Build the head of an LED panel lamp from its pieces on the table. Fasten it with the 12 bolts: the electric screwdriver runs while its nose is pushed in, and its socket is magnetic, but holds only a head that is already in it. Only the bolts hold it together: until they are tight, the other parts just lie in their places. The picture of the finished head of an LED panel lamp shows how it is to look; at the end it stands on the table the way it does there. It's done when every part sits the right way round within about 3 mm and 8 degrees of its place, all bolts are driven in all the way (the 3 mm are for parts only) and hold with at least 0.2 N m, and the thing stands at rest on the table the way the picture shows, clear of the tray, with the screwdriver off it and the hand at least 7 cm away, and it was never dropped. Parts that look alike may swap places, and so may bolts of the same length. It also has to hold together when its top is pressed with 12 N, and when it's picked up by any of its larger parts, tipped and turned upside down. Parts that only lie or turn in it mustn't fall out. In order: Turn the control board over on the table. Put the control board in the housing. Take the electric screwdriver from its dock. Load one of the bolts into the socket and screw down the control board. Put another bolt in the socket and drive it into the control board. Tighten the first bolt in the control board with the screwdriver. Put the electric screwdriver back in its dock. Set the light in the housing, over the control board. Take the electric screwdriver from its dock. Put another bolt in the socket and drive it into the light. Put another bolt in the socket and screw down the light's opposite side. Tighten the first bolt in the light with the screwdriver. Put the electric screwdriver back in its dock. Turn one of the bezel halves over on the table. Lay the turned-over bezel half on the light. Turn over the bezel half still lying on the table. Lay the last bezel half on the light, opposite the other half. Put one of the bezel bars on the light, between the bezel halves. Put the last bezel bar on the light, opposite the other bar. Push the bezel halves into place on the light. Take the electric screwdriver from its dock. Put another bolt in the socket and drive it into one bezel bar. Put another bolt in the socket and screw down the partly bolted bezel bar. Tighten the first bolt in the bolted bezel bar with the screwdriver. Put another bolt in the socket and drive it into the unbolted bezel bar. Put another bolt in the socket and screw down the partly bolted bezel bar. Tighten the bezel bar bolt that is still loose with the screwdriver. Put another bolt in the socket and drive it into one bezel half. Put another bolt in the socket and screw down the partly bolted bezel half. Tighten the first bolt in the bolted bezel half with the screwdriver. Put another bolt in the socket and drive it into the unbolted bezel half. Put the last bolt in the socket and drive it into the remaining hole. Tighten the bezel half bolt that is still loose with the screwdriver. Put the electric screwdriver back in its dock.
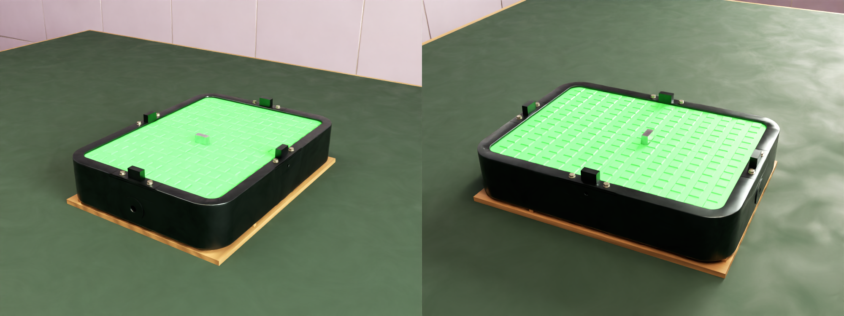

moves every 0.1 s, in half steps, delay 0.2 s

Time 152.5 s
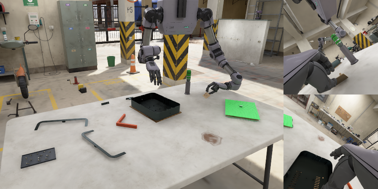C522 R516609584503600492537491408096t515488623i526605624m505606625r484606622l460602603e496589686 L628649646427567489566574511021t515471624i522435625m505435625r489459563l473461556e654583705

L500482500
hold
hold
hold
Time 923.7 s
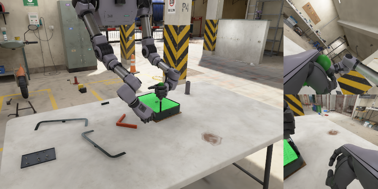C522 R500639510503586551590519462001t515535609i522558610m505544574r489540566l473538560e439554552 L508605536408496461461503592000t513475623i519469616m505456577r489461575l473464572e506567636

hold
hold
hold
hold
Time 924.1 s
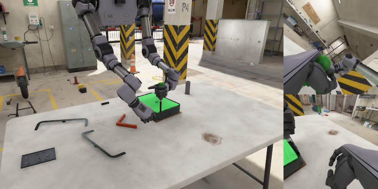C522 R500639510503586551590519462001t515535609i522558610m505544574r489540566l473538560e439554552 L508605536408496461461503592000t513475623i519469616m505456577r489461575l473464572e506567636

hold
hold
hold
hold
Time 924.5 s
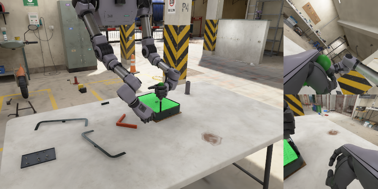C522 R500639510503586551590519462001t515535609i522558610m505544574r489540566l473538560e439554552 L508605536408496461461503592000t513475623i519469616m505456577r489461575l473464572e506567636

hold
hold
hold
hold
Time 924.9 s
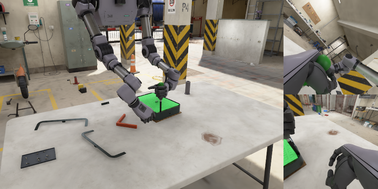C522 R500639510503586551590519462001t515535609i522558610m505544574r489540566l473538560e439554552 L508605536408496461461503592000t513475623i519469616m505456577r489461575l473464572e506567636

hold
hold
hold
hold
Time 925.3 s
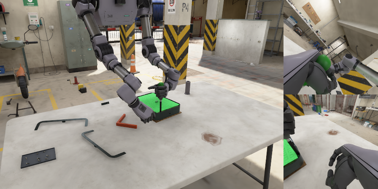C522 R500639510503586551590519462001t515535609i522558610m505544574r489540566l473538560e439554552 L508605536408496461461503592000t513475623i519469616m505456577r489461575l473464572e506567636

hold
hold
hold
hold
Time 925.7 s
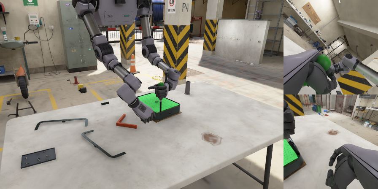C522 R500639510503586551590519462001t515535609i522558610m505544574r489540566l473538560e439554552 L508605536408496461461503592000t513475623i519469616m505456577r489461575l473464572e506567636

hold
hold
hold
hold
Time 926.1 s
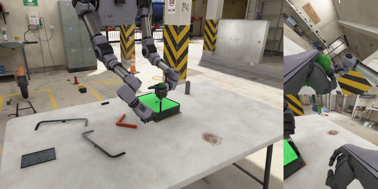C522 R500639510503586551590519462001t515535609i522558610m505544574r489540566l473538560e439554552 L508605536408496461461503592000t513475623i519469616m505456577r489461575l473464572e506567636

hold
hold
hold
hold
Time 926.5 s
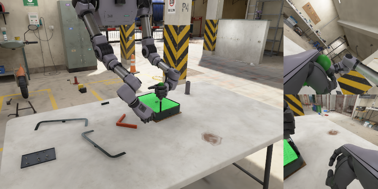C522 R500639510503586551590519462001t515535609i522558610m505544574r489540566l473538560e439554552 L508605536408496461461503592000t513475623i519469616m505456577r489461575l473464572e506567636

hold
hold
hold
hold
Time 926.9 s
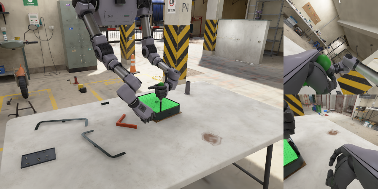C522 R500639510503586551590519462001t515535609i522558610m505544574r489540566l473538560e439554552 L508605536408496461461503592000t513475623i519469616m505456577r489461575l473464572e506567636

hold
hold
hold
hold
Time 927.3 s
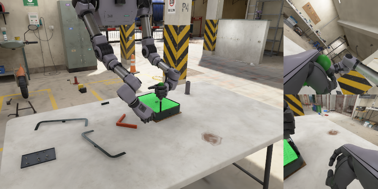C522 R500639510503586551590519462001t515535609i522558610m505544574r489540566l473538560e439554552 L508605536408496461461503592000t513475623i519469616m505456577r489461575l473464572e506567636

hold
hold
hold
hold
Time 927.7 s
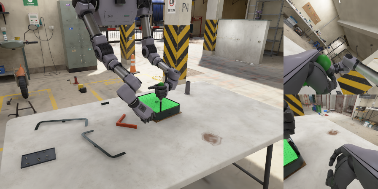C522 R500639510503586551590519462001t515535609i522558610m505544574r489540566l473538560e439554552 L508605536408496461461503592000t513475623i519469616m505456577r489461575l473464572e506567636

hold
hold
hold
hold
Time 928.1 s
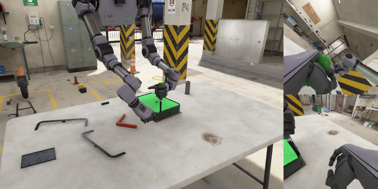C522 R500639510503586551590519462001t515535609i522558610m505544574r489540566l473538560e439554552 L508605536408496461461503592000t513475623i519469616m505456577r489461575l473464572e506567636

hold
hold
hold
hold
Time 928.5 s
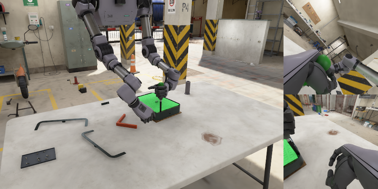C522 R500639510503586551590519462001t515535609i522558610m505544574r489540566l473538560e439554552 L508605536408496461461503592000t513475623i519469616m505456577r489461575l473464572e506567636

hold
hold
hold
hold
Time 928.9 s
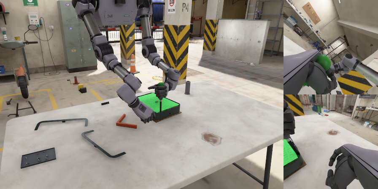C522 R500639510503586551590519462001t515535609i522558610m505544574r489540566l473538560e439554552 L508605536408496461461503592000t513475623i519469616m505456577r489461575l473464572e506567636

hold
hold
hold
hold
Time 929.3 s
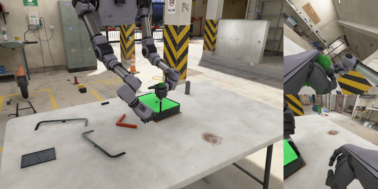C522 R500639510503586551590519462001t515535609i522558610m505544574r489540566l473538560e439554552 L508605536408496461461503592000t513475623i519469616m505456577r489461575l473464572e506567636

hold
hold
hold
hold
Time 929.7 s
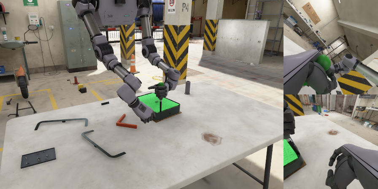C522 R500639510503586551590519462001t515535609i522558610m505544574r489540566l473538560e439554552 L508605536408496461461503592000t513475623i519469616m505456577r489461575l473464572e506567636

hold
hold
hold
hold
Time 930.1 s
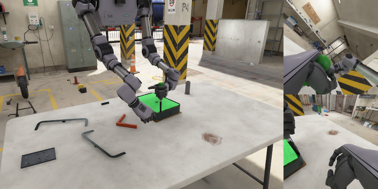C522 R500639510503586551590519462001t515535609i522558610m505544574r489540566l473538560e439554552 L508605536408496461461503592000t513475623i519469616m505456577r489461575l473464572e506567636

hold
hold
hold
hold
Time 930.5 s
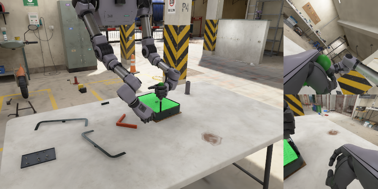C522 R500639510503586551590519462001t515535609i522558610m505544574r489540566l473538560e439554552 L508605536408496461461503592000t513475623i519469616m505456577r489461575l473464572e506567636

hold
hold
hold
hold
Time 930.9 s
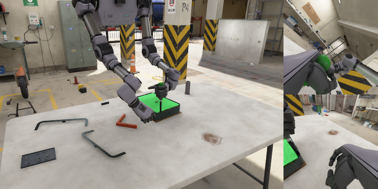C522 R500639510503586551590519462001t515535609i522558610m505544574r489540566l473538560e439554552 L508605536408496461461503592000t513475623i519469616m505456577r489461575l473464572e506567636

hold
hold
hold
hold
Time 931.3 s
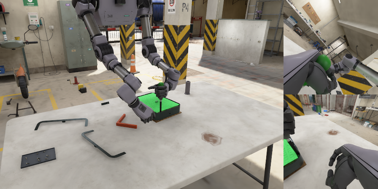C522 R500639510503586551590519462001t515535609i522558610m505544574r489540566l473538560e439554552 L508605536408496461461503592000t513475623i519469616m505456577r489461575l473464572e506567636

hold
R500498500
R500496500 L501496502
R501496502
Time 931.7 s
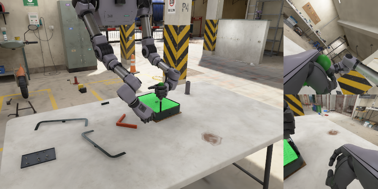C522 R500639510503586551590519462001t515535609i522558610m505544574r489540566l473538560e439554552 L508605536408496461461503592000t513475623i519469616m505456577r489461575l473464572e506567636

L500496500
Li499517486
hold
hold
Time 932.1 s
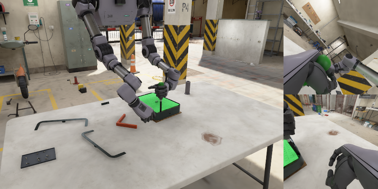C522 R501639510503586551590519462001t515535609i522558610m505544574r489540566l473538560e438554553 L508605537408496462461503592000t513475623i519469616m505456577r489461575l473464572e506567636

Li499518485
hold
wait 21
B500498502
B501496504
